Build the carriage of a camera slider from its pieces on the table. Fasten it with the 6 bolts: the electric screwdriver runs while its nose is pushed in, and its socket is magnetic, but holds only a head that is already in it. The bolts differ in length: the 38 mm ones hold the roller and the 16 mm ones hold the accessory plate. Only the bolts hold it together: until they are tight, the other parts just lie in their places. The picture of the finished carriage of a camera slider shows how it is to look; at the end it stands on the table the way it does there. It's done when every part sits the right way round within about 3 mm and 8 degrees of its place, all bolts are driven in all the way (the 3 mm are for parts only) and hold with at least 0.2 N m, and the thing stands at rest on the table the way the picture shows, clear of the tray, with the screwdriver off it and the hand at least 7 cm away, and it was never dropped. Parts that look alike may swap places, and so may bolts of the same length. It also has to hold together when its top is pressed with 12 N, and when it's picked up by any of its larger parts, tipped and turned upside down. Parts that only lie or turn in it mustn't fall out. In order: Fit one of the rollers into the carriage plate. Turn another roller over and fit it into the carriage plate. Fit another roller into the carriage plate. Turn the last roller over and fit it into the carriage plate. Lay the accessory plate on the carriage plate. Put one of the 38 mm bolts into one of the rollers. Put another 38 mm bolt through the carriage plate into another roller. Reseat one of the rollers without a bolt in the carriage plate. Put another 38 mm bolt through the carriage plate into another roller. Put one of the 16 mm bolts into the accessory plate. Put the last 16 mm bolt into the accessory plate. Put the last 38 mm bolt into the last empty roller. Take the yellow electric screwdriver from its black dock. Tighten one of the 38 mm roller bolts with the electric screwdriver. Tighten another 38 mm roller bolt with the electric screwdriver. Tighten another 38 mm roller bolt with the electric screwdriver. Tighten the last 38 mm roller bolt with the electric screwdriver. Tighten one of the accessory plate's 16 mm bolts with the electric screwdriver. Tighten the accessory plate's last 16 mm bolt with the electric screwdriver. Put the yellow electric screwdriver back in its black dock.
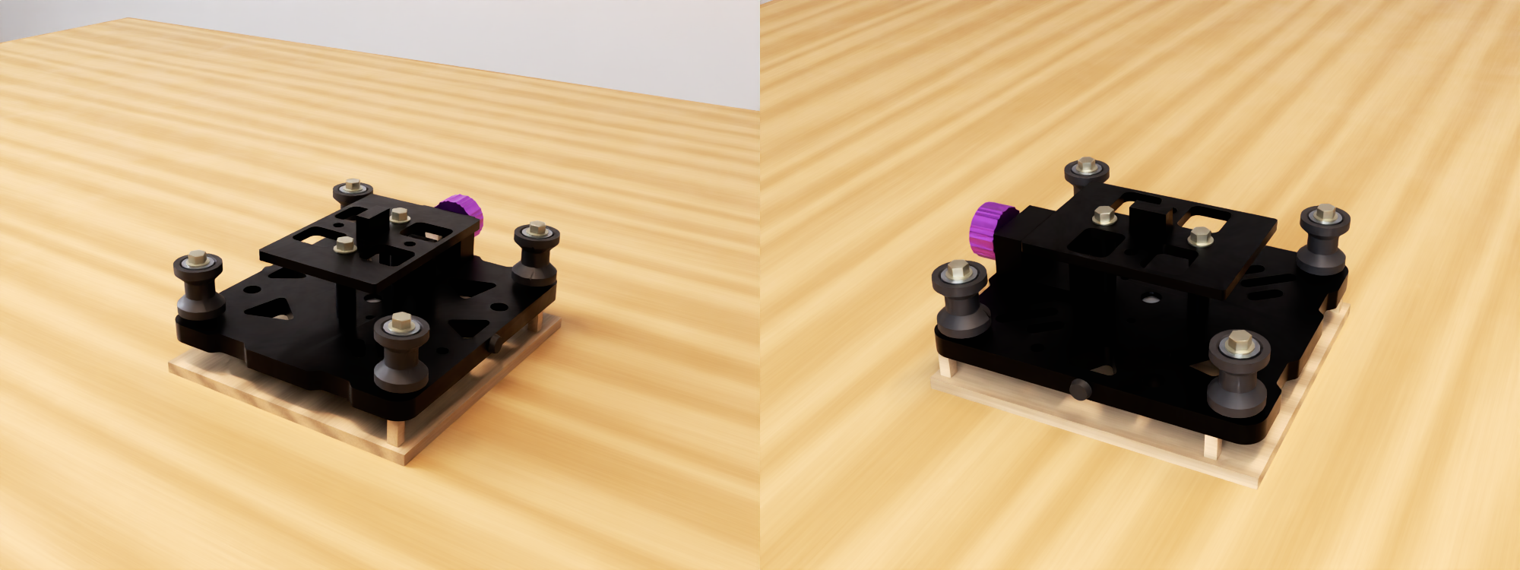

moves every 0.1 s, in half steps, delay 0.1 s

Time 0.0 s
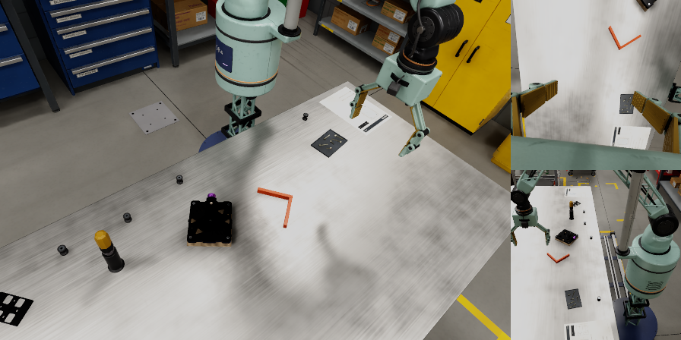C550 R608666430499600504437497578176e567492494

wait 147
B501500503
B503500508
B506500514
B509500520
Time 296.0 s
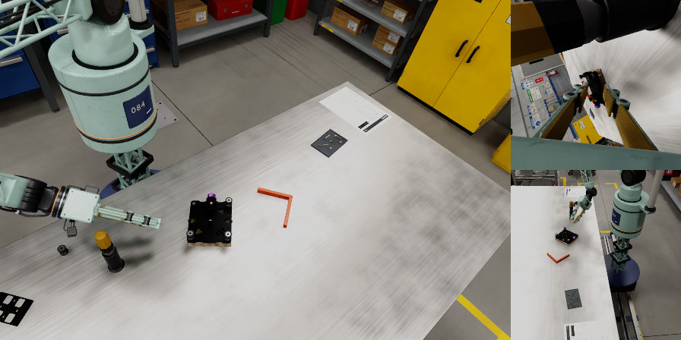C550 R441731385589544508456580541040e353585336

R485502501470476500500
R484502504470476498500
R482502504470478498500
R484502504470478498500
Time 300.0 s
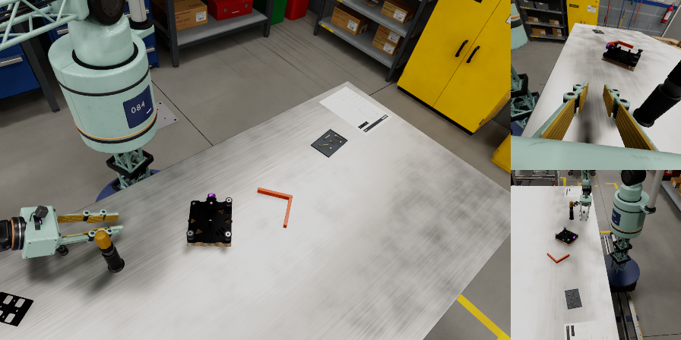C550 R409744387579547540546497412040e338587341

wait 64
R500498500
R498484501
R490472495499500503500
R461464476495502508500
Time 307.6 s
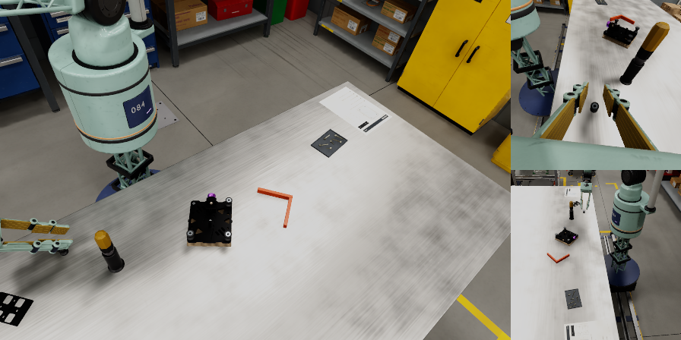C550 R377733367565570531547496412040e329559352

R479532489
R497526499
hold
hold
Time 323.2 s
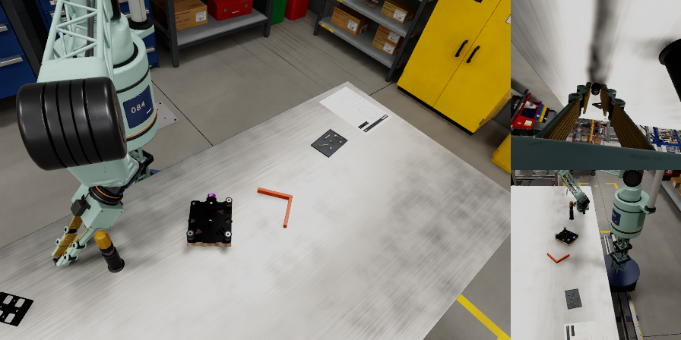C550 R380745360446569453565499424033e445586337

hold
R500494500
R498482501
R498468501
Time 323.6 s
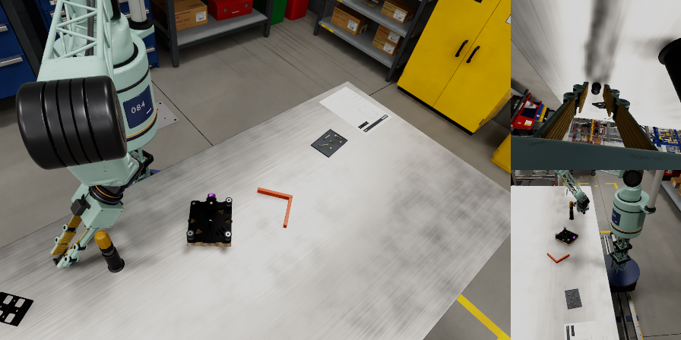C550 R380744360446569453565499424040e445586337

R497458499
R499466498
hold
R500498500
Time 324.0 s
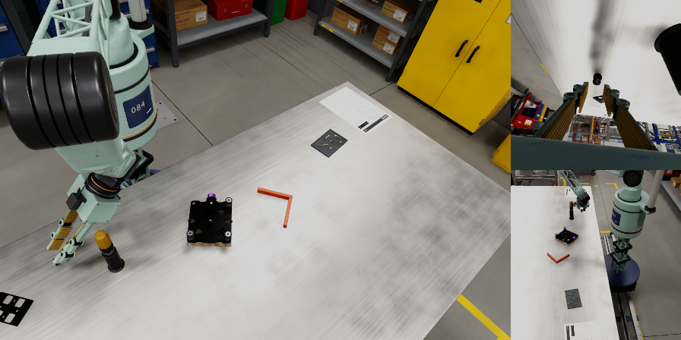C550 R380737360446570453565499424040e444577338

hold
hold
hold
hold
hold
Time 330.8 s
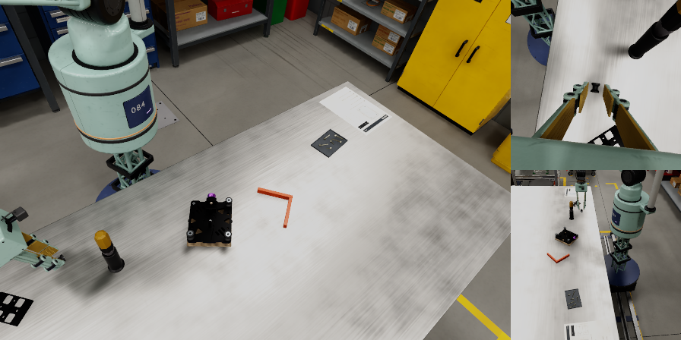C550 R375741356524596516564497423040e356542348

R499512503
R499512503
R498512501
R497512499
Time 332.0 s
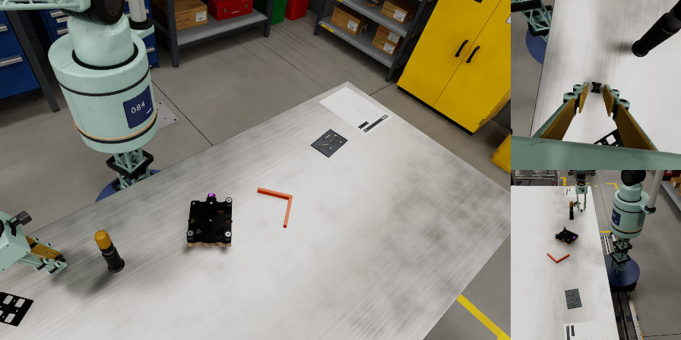C550 R374746356524596516564497423040e356547346

hold
hold
hold
R500502500
R500502500500500500470
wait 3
R500502500
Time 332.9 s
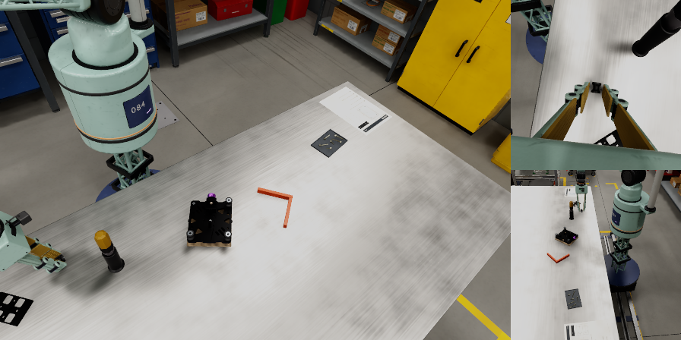C550 R374746356524596516564497423027e356547346

hold
R500500500
R500488500
R500474500
R498460501
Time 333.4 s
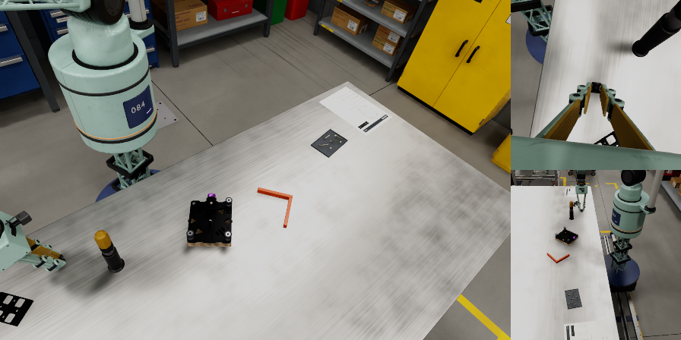C550 R374745356524596516564497423023e356547347

R498458501
R497472499
hold
hold
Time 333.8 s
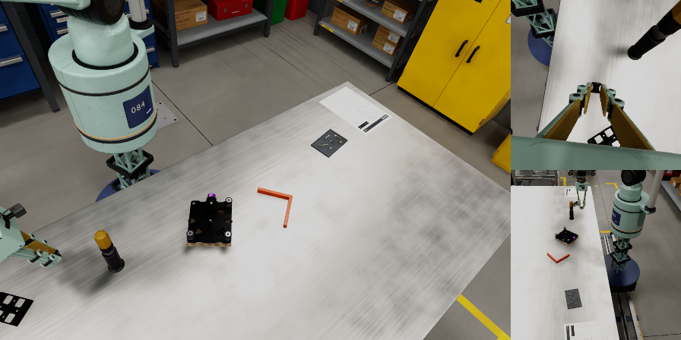C550 R374737356524596515564496423023e356539350

R503502501
hold
hold
hold
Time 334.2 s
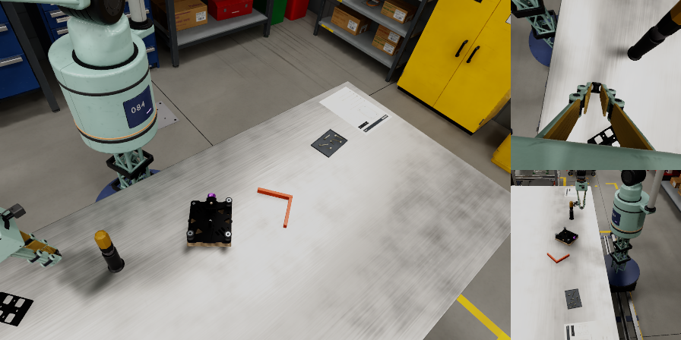C550 R374738356524596516564497423023e356539350

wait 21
R500498500
R500488500
R504474500
R521458510504510500500
R541450519509524501500
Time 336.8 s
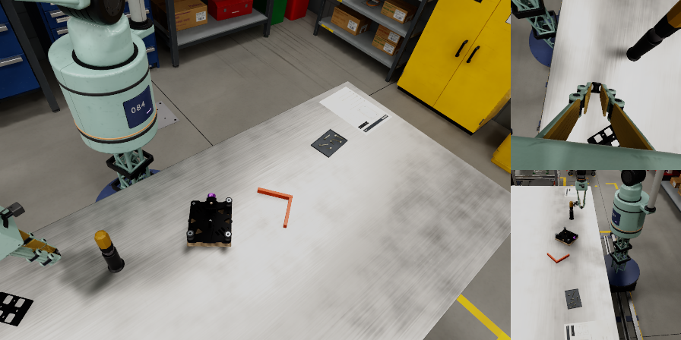C550 R374735356524596516564496423023e357537351

R550452526511534500500
R548460527512536498500
R546468528516536496500
R545476528518538496500
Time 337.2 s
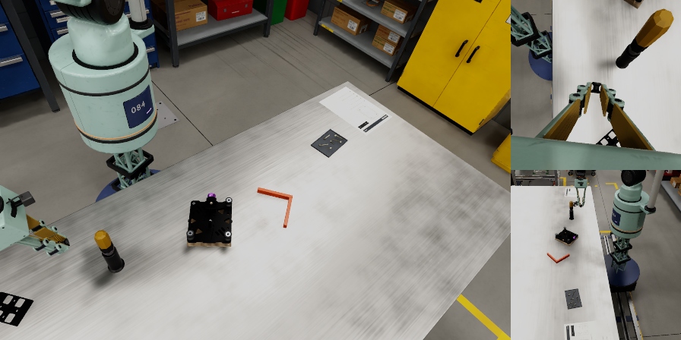C550 R383726360526595516546502411023e363528354

R544482527516538496500
R543486525516538496500
R541488523518536496500
R539490524518536496500
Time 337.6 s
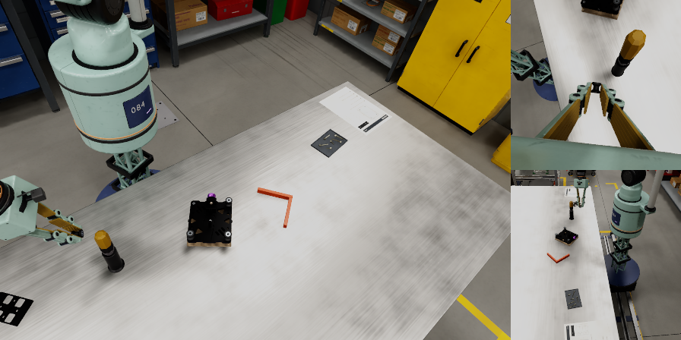C550 R392722366531593518521512403023e366525355

R536492523518536496500
R534492522518536496500
R532494518520534497500
R532496518520534497500
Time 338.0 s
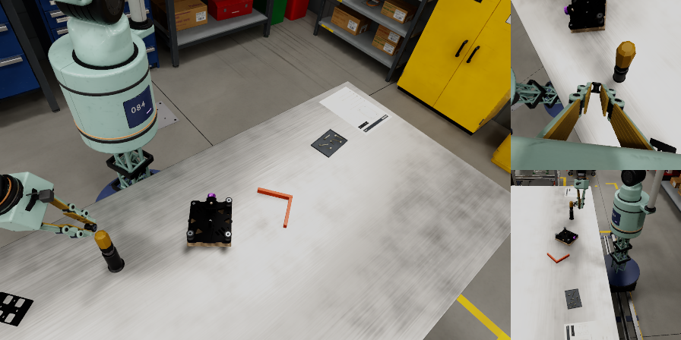C550 R399720371537591520495524403023e367526355

R533498520520534497500
R533498520520534497500
R533498520520534497500
R532498518522534496500
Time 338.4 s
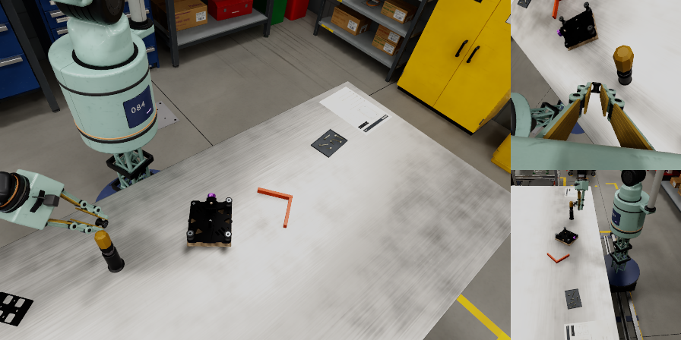C550 R406719376543587523472537411023e368528353

R531498516522534496500
R530496517524532495500
R530498517525532497500
R530496517525532497500
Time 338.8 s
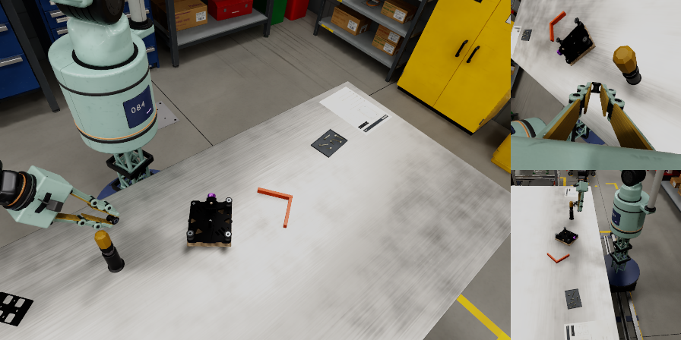C550 R413719380550583526453551427023e367532351

R530498517525530497500
R528498518525530497500
R528500518525530497500
R528500518526530497500
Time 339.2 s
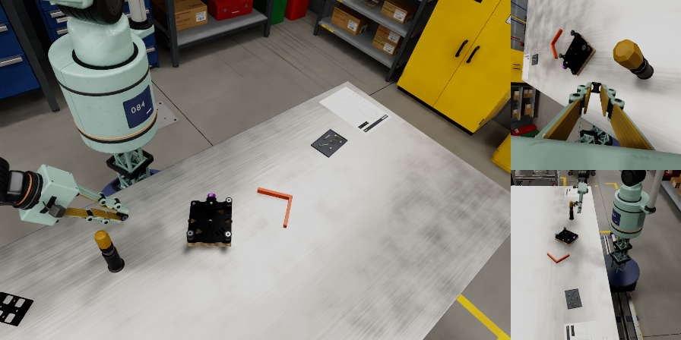C550 R419718384556578528440562450023e367536349

R528500518526530497500
R528500518527528499500
R528500518527528499500
R529500515529526498500
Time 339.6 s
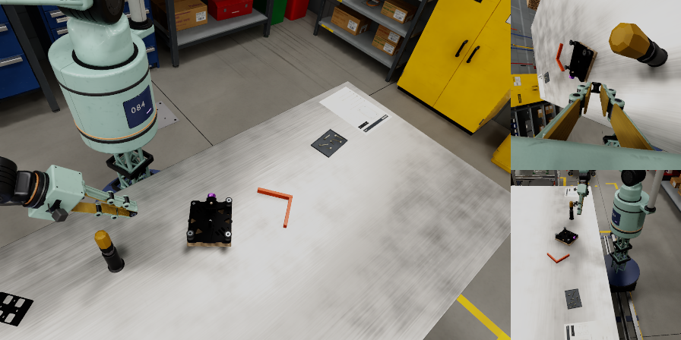C550 R425718388563572530432569476023e367541346

R530502517529526498500
R530502519529526498500
R530500519529526498500
R530498517529524498500
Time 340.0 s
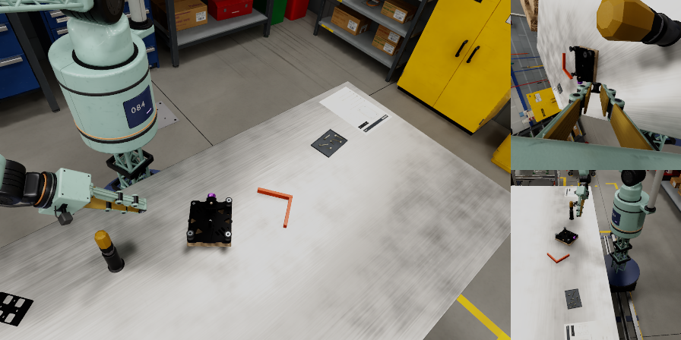C550 R431718391568566532430571504023e368548343

R530500517531522497500
R528502518532522499500
R530502517532522499500
R531502516532522499500
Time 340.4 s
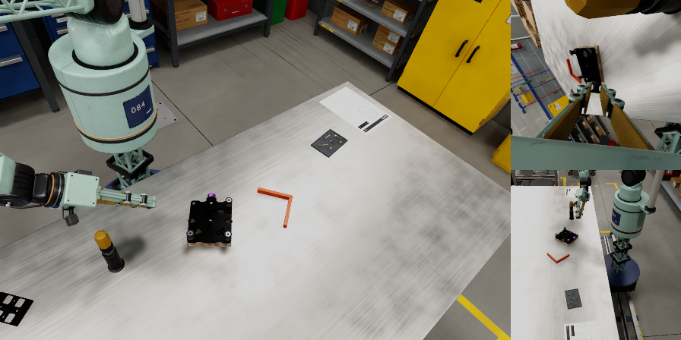C550 R438718395574558533433567531023e369554340

R531502516532520499500
R530502517532520499500
R530502517532518499500
R531504521532518499500
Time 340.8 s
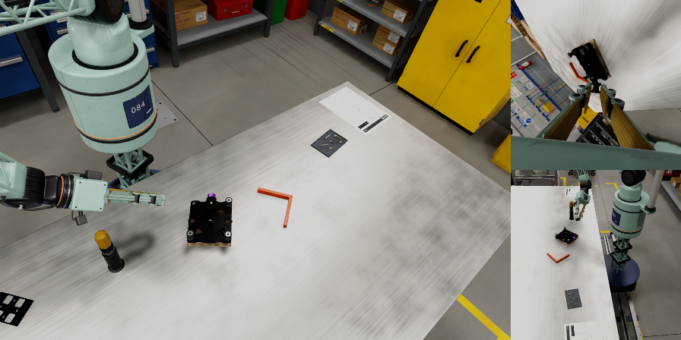C550 R444718399579551535439557555023e371562337

R534506522532516499500
R533506520530516500500
R532508518530514502500
R532510518530512502500
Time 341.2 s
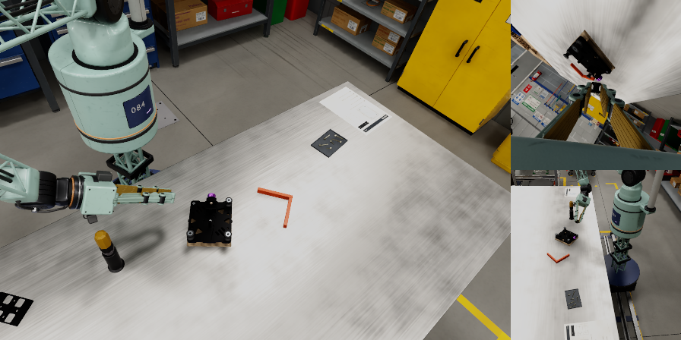C550 R451719403582543536446542573023e375571334

R535512519532512501500
R537514519532512501500
R535518521530510502500
R535522526529508502500
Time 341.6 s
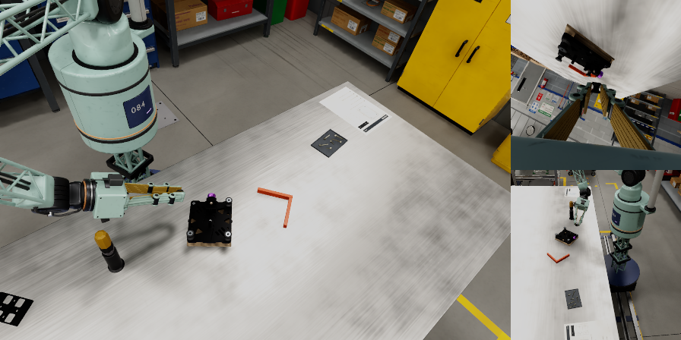C550 R459721406585536538452523585023e382580331

R532528524529508502500
R531534521527508503500
R524538513518504502500
R512536504
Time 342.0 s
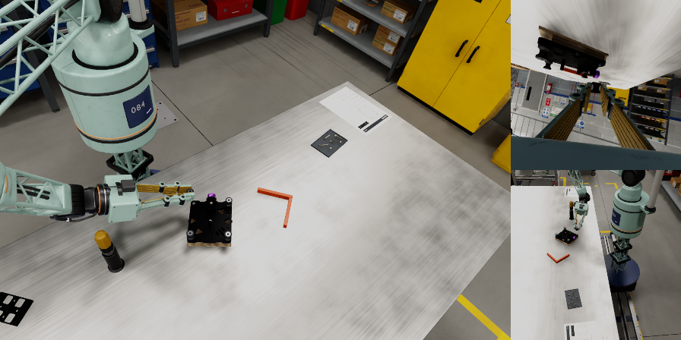C550 R466726411586530541456503590023e390593329

R504524499
hold
hold
hold
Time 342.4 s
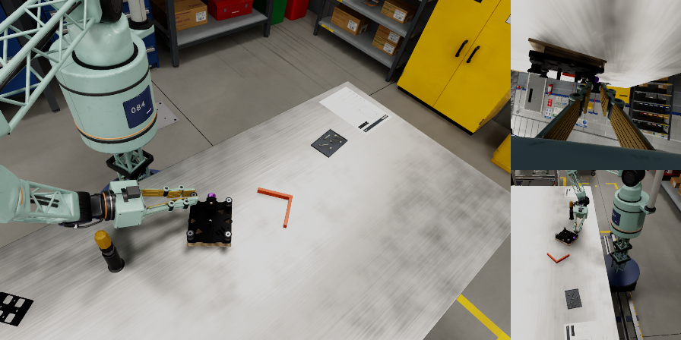C550 R467732412586528542456500590023e393599328

hold
hold
hold
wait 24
R498504501
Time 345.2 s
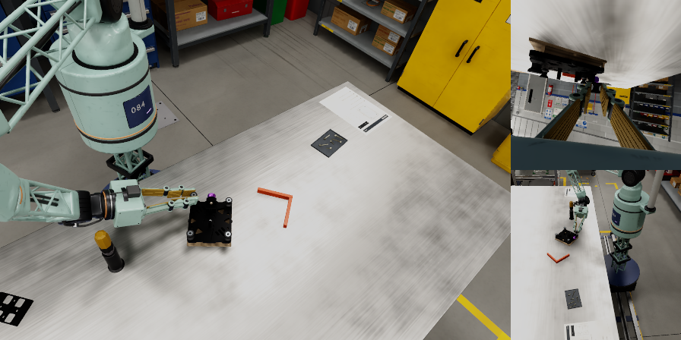C550 R467731412586529541456501590023e393599328

R497508499
R497510499
R500510500
R500510500
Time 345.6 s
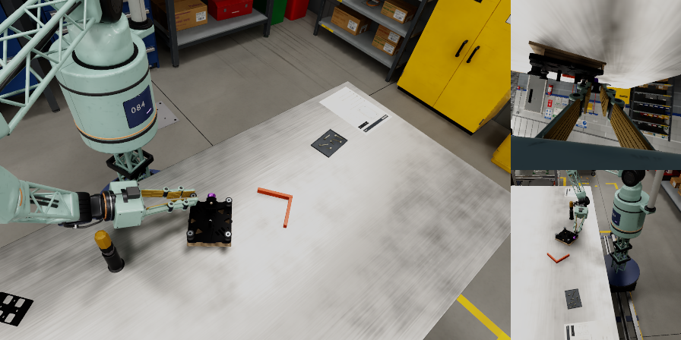C550 R467733411586529542456500590023e392600328

R502510499
R500510500
R500510500
R498508501
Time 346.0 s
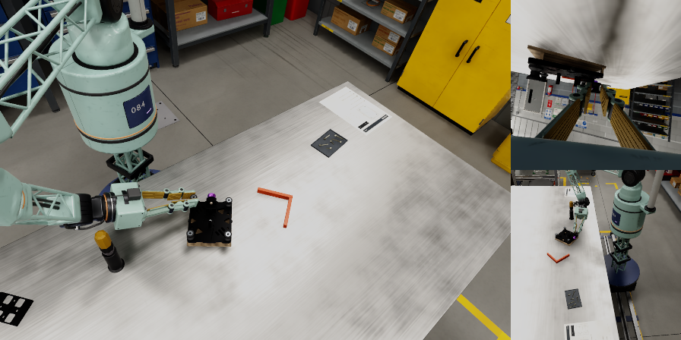C550 R467735412586529542456501590023e392602328

R498506501
R500506500
R500506500
R501506502
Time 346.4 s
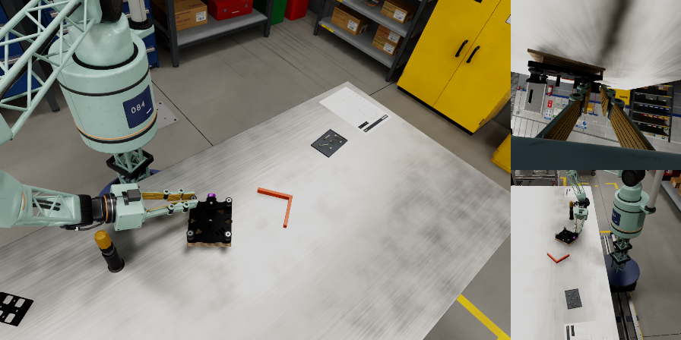C550 R467736411586529541457501590023e392604328

R500506500
R500506500
R500506500
R500506500
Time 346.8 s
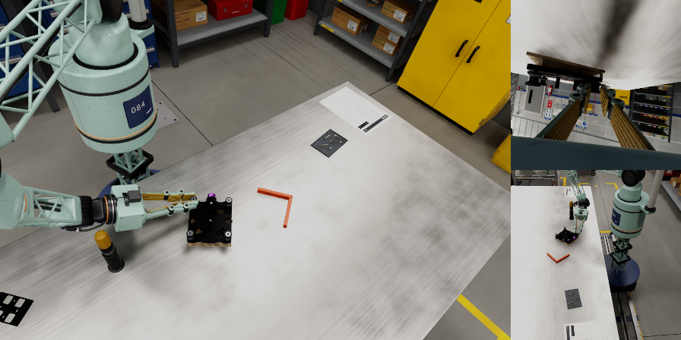C550 R467738412586529542456501590023e392605328

R500500500
hold
hold
hold
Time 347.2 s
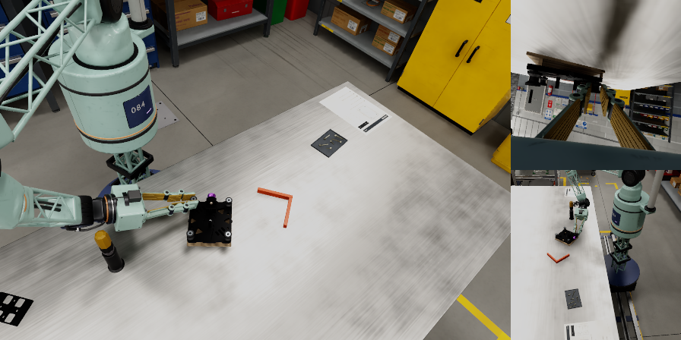C550 R467738412586529541457501590023e392605328

hold
hold
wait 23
R499500498
hold
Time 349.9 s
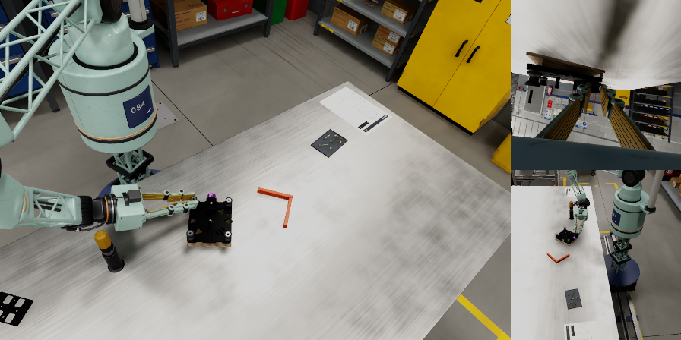C550 R467738412586529542456501590023e392605328

R497500497
hold
hold
hold
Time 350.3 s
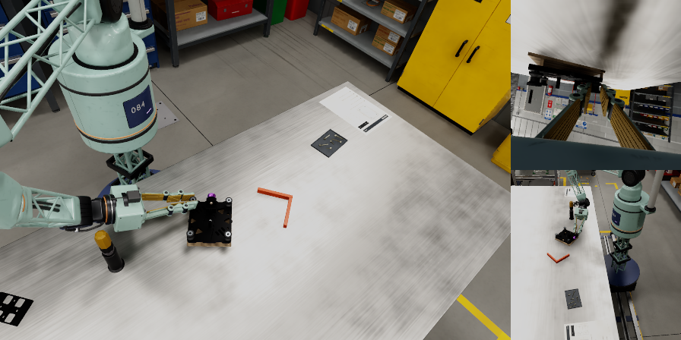C550 R466738411586529541457501590023e391605328

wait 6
R501498502
R503498503
R505498502
hold
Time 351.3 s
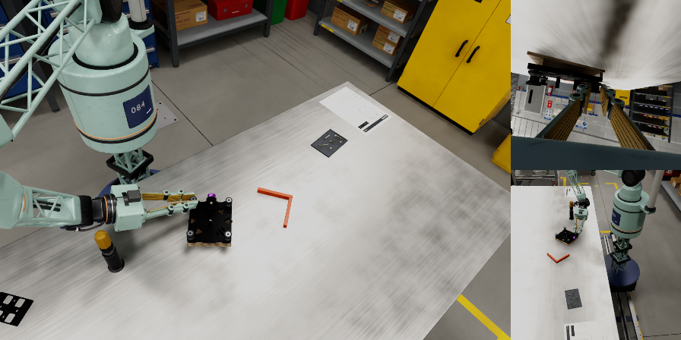C550 R467737412586529541457501590023e392605328

R501500502
hold
hold
hold
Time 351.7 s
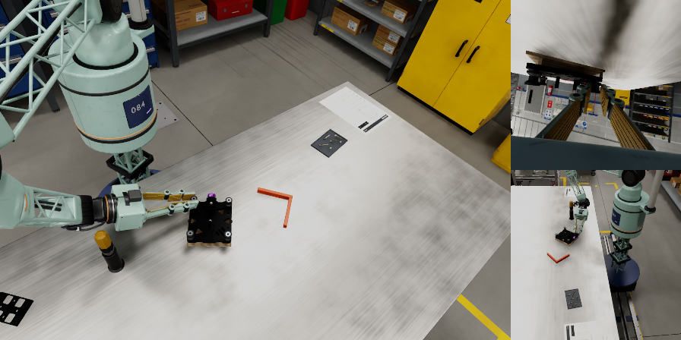C550 R467737412586529541456501590023e392605328

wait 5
R497500499
hold
R497498499
hold
hold
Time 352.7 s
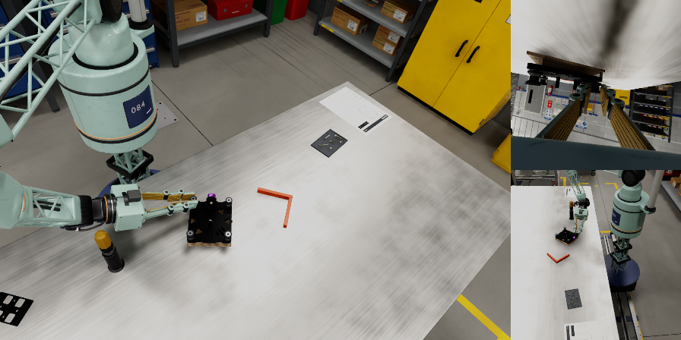C550 R467737412586529541457501590023e392605328

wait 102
R502502499
hold
R500504500
R499506498
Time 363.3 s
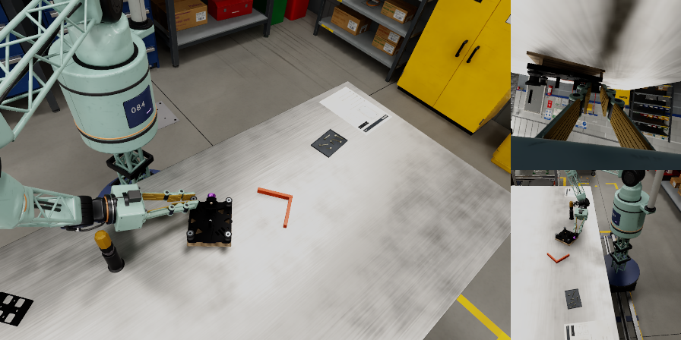C550 R467737412586529542456501590023e392605328

R499508498
R500500500
hold
hold
